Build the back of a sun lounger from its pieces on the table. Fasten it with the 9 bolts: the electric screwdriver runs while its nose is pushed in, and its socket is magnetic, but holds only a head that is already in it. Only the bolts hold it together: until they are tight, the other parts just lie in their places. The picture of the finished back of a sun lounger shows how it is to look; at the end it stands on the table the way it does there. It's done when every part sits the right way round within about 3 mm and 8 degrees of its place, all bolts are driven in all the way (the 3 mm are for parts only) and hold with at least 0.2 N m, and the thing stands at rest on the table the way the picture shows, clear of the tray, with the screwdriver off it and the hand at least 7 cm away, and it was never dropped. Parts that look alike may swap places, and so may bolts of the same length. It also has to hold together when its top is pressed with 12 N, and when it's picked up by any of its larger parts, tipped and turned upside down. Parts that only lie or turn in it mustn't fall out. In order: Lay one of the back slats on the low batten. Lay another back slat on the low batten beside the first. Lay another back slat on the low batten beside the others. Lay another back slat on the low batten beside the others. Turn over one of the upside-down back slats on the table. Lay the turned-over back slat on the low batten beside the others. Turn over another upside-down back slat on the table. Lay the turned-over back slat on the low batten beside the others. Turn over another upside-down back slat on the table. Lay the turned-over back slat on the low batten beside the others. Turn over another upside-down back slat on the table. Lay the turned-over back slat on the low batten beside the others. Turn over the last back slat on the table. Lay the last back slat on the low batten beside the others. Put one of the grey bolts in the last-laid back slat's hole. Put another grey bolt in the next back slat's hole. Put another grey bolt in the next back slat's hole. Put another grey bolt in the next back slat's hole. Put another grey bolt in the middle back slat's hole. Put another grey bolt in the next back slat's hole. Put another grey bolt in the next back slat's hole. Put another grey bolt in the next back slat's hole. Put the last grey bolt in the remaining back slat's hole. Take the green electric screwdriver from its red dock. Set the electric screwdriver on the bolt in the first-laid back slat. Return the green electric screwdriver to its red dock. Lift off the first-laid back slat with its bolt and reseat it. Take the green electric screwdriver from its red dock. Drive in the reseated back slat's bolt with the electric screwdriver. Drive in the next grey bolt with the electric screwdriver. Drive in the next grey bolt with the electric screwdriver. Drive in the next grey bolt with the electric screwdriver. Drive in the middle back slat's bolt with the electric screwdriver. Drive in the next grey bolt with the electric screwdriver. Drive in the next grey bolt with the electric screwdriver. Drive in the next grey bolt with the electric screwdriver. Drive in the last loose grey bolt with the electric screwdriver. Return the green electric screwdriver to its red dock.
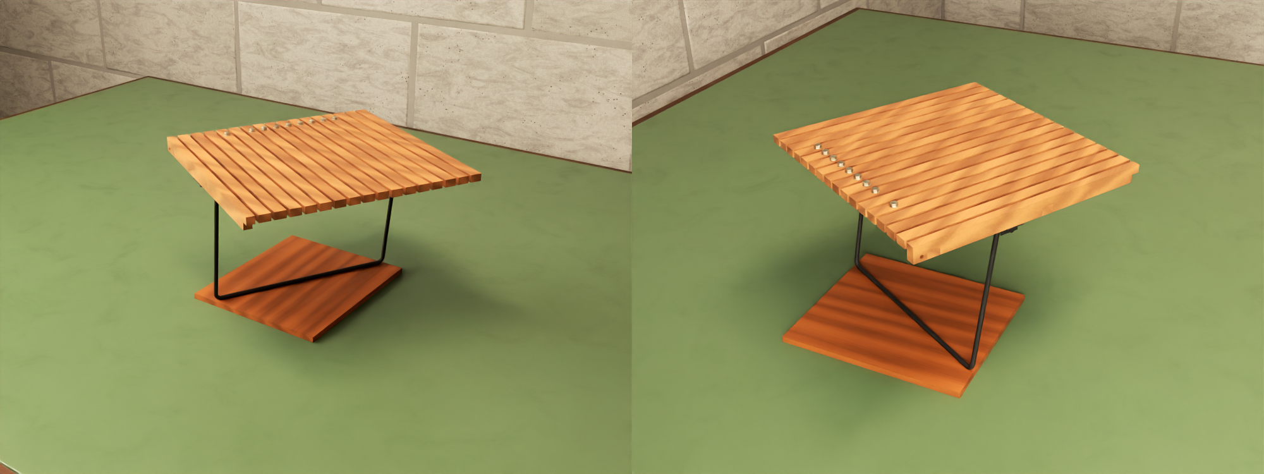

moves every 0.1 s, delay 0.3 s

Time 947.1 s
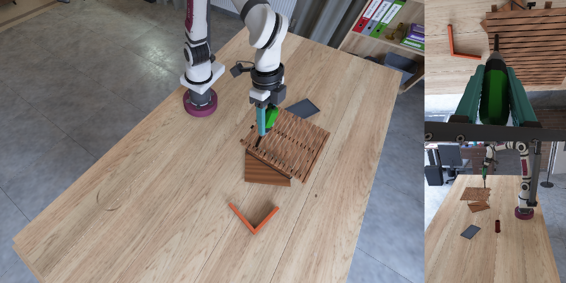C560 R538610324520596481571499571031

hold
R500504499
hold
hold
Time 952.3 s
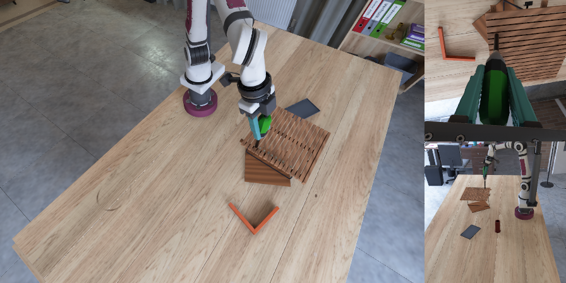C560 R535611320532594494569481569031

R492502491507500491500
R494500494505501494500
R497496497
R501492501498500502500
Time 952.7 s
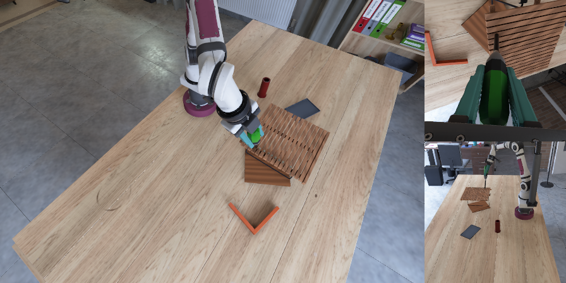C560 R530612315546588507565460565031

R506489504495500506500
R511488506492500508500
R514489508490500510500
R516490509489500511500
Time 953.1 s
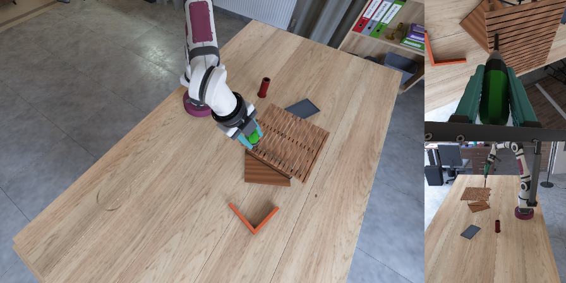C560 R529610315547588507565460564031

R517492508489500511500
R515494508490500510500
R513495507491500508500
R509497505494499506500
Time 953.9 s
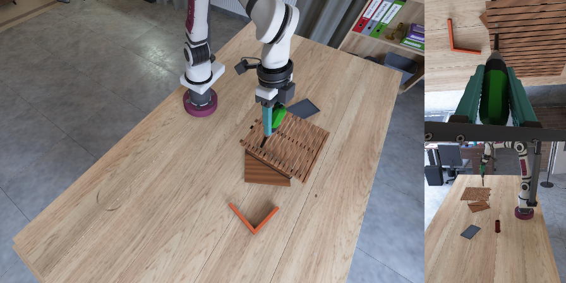C560 R541605321521596482571498570031

hold
hold
hold
hold
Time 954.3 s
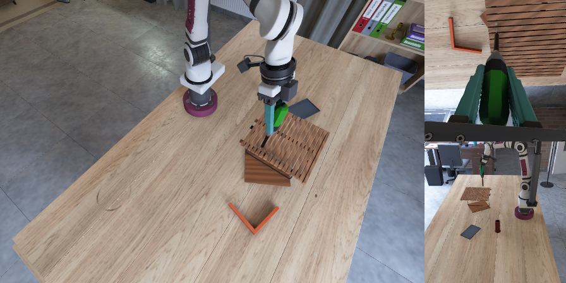C560 R542604321520596480571500571031

hold
hold
hold
hold
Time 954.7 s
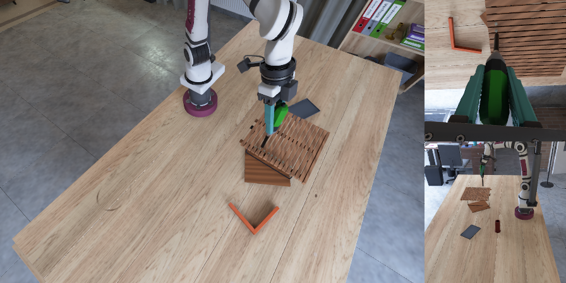C560 R542604321520596480571500571031

hold
hold
hold
hold
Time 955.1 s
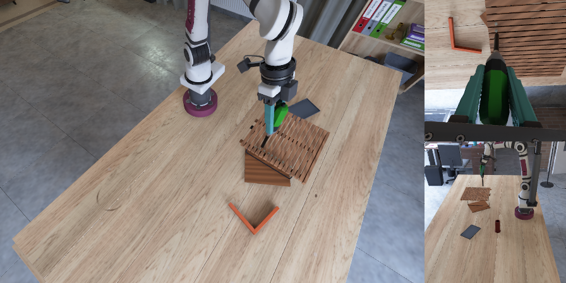C560 R542604321520596480571500571031

hold
hold
hold
hold
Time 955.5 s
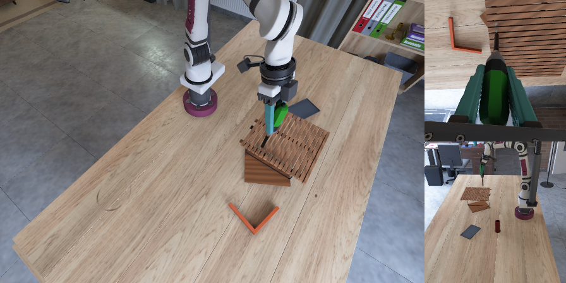C560 R542604321520596480571500571031

hold
hold
hold
hold
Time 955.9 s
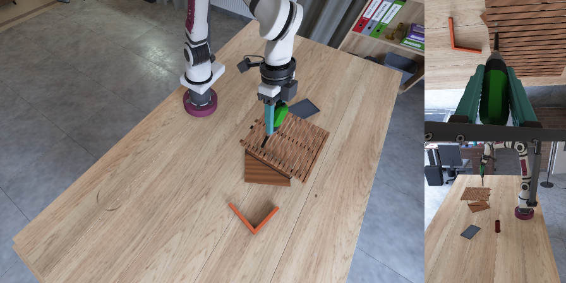C560 R542604321520596480571500571031

hold
hold
hold
hold
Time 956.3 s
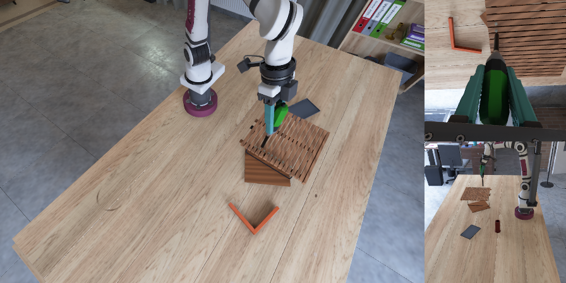C560 R542604321520596480571500571031

hold
hold
hold
hold
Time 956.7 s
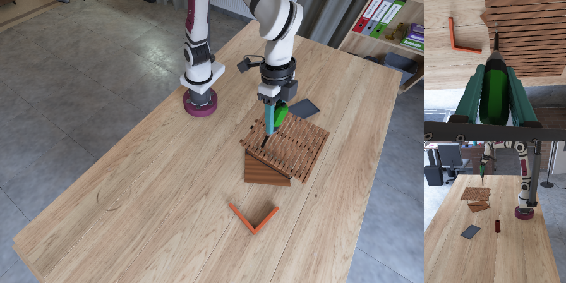C560 R542604321520596480571500571031

hold
hold
hold
hold
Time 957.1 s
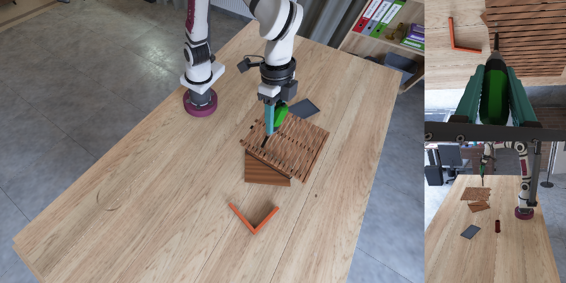C560 R542604321520596480571500571031

hold
hold
hold
hold
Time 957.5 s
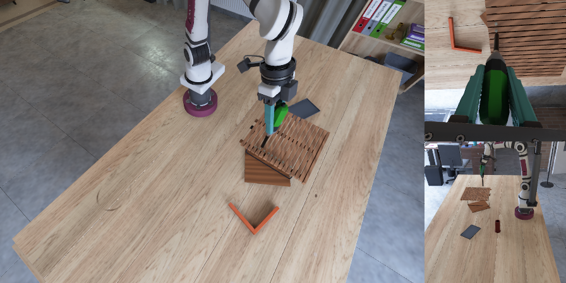C560 R542604321520596480571500571031

hold
hold
hold
hold
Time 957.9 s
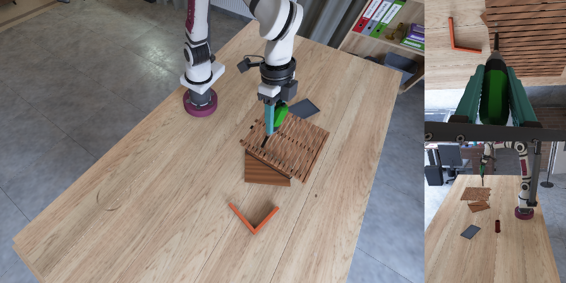C560 R542604321520596480571500571031

hold
hold
hold
hold
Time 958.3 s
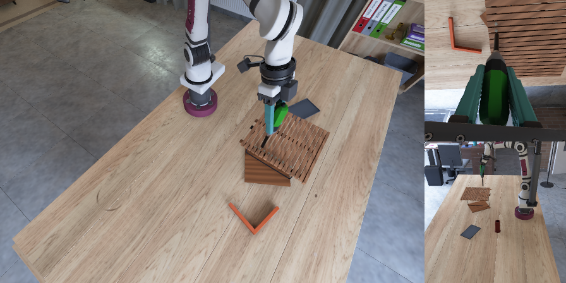C560 R542604321520596480571500571031

hold
hold
hold
hold
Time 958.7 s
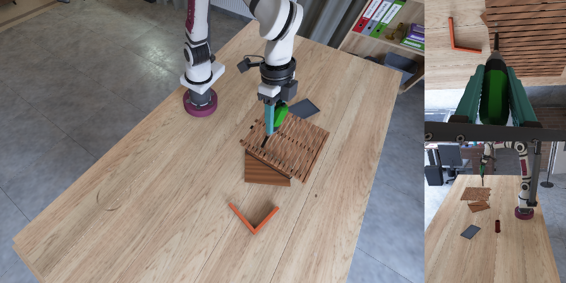C560 R542604321520596480571500571031

hold
hold
hold
hold
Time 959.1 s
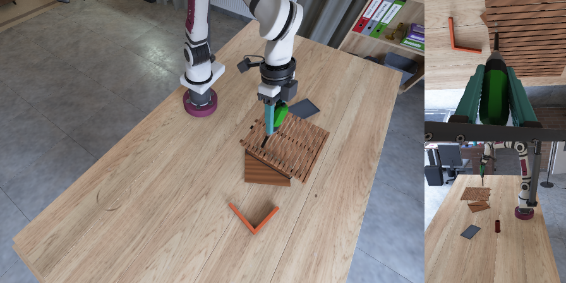C560 R542604321520596480571500571031

hold
hold
hold
hold
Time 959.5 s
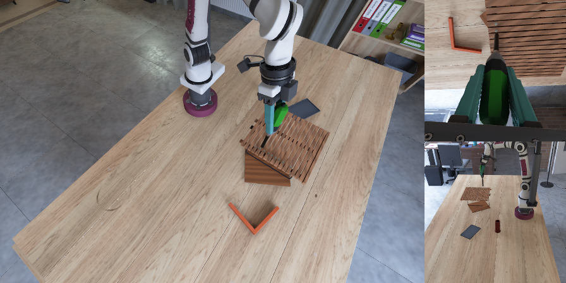C560 R542604321520596480571500571031

hold
hold
hold
hold
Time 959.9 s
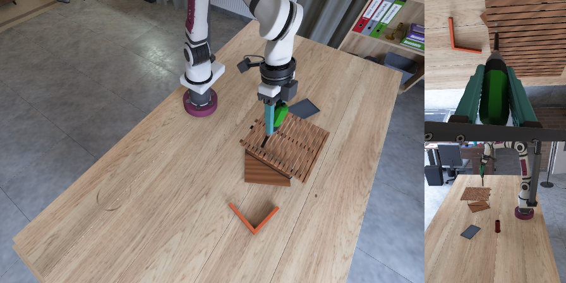C560 R542604321520596480571500571031

hold
hold
hold
hold
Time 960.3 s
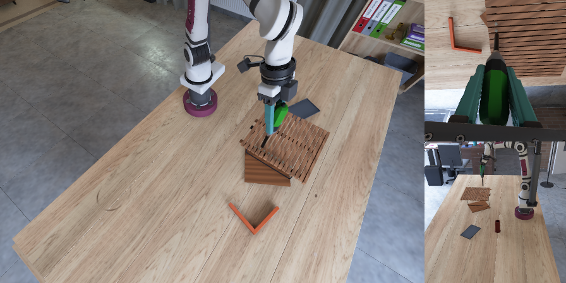C560 R542604321520596480571500571031

hold
hold
hold
hold
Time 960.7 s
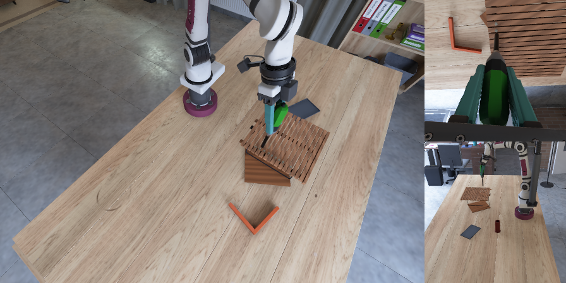C560 R542604321520596480571500571031

hold
hold
hold
hold
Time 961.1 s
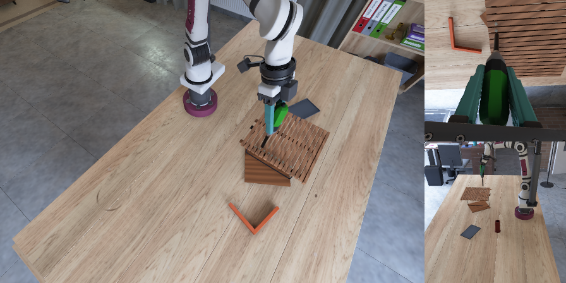C560 R542604321520596480571500571031

hold
hold
hold
hold
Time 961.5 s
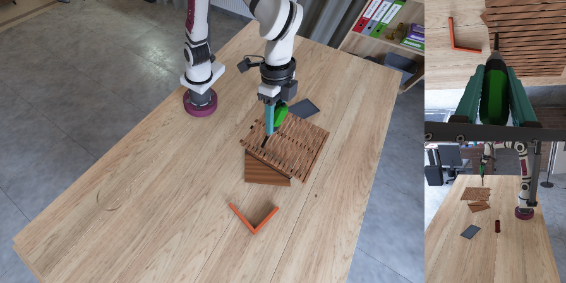C560 R542604321520596480571500571031

hold
hold
hold
hold
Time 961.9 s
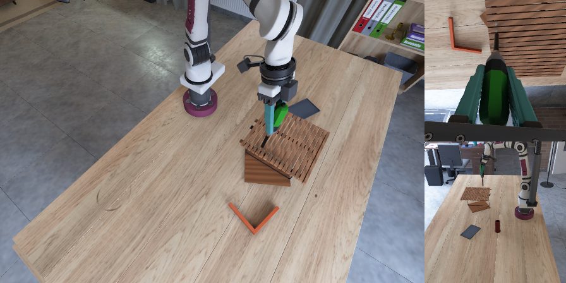C560 R542604321520596480571500571031

hold
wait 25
R499501500
R498503501
R498505501
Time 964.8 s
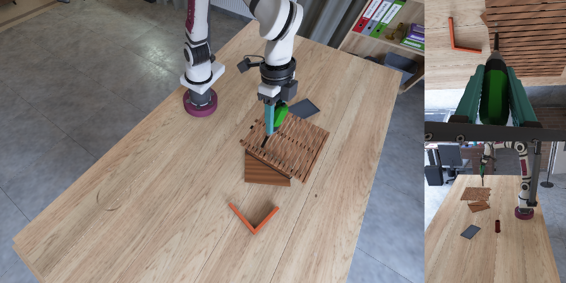C560 R542604321520596480571500571031

R498505500
R499504500
R499503500
hold
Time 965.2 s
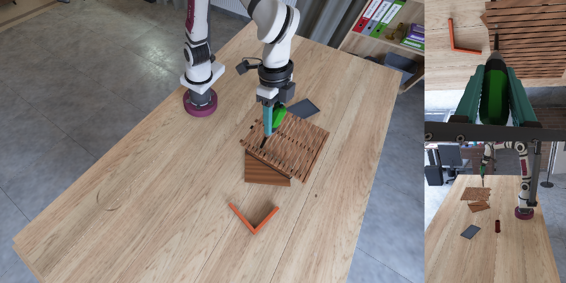C560 R541606321520596480571500571031

R500500500
hold
hold
hold
hold
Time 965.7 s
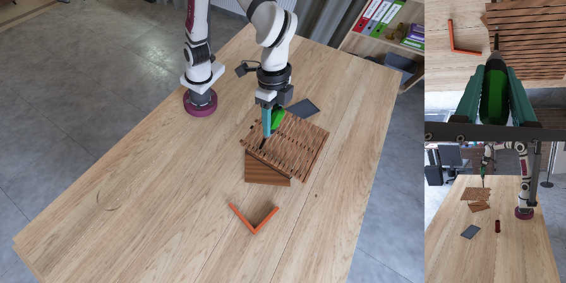C560 R541608321520596480571500571031

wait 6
R500500500
R500502501
R500502501
hold
hold
hold
hold
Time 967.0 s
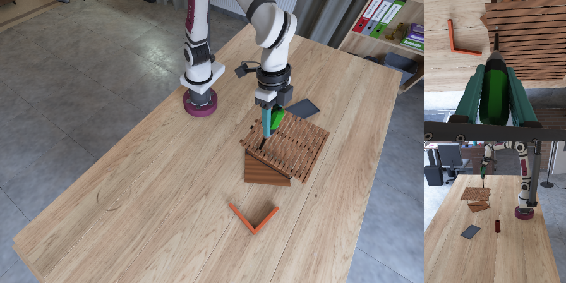C560 R541608322520596480571500571031

hold
hold
hold
hold
